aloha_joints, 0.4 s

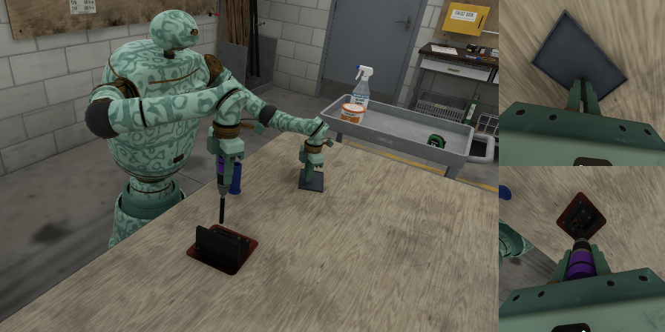R joints 122 45 -93 87 147 -126 25, 562 -275 261, 0 0 -100, 88 -48 0, 35. L joints 65 24 -39 75 97 -135 -50, 608 241 24, 0 1 -100, 79 -62 0, 7. Torso joints 217. Base. Camera 1030 -970 784, -43 75 -50, 84 53 9
[1.137, 0.422, -0.680, 1.308, 1.685, -2.364, -0.870, 0.07, 2.130, 0.791, -1.615, 1.514, 2.559, -2.202, 0.443, 0.32, 0.217, 0.000, 0.000, 0.000]

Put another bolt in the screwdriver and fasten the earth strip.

[1.125, 0.413, -0.677, 1.287, 1.650, -2.335, -0.901, 0.08, 2.132, 0.790, -1.615, 1.514, 2.561, -2.204, 0.444, 0.27, 0.217, 0.000, 0.000, 0.000]
